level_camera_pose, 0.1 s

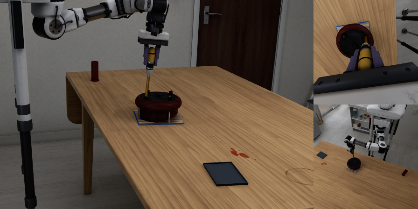R -15 343 1692, -9 100 0, -96 -9 -25, 29. Base. Camera 1347, 1 29 96, 100 -3 0
R496586673491600500404491475029 B500500500

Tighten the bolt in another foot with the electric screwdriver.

R496586673491600500401491491017
